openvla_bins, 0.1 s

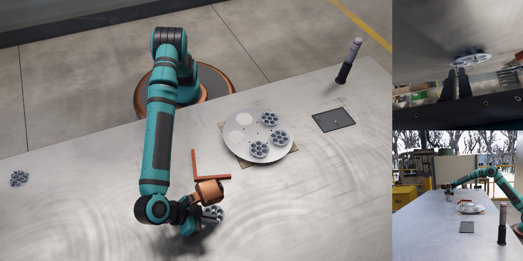R 57 284 1068, 81 27 52, -14 -77 63, 6. Base. Camera 1046, 0 -63 -78

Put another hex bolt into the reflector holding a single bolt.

128 129 129 128 128 128 0 128 128 128
